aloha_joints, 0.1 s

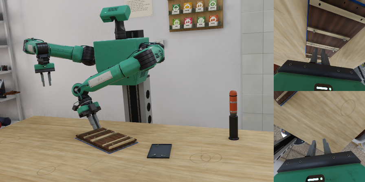R joints 119 61 -111 120 -75 88 12, 482 -292 272, -1 0 -100, 70 -71 -1, 24. L joints 91 16 -112 91 76 -93 -33, 606 113 76, 13 45 -88, -95 32 2, 13. Torso joints 596. Base. Camera 1797 937 528, -88 -43 -19, -42 90 -8
[1.592, 0.287, -1.947, 1.581, 1.331, -1.617, -0.568, 0.12, 2.085, 1.061, -1.936, 2.098, -1.310, 1.528, 0.208, 0.22, 0.596, 0.000, 0.000, 0.000]

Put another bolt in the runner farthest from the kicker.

[1.582, 0.438, -1.897, 1.640, 1.370, -1.549, -0.594, 0.12, 2.085, 1.062, -1.937, 2.098, -1.311, 1.528, 0.207, 0.22, 0.596, 0.000, 0.000, 0.000]
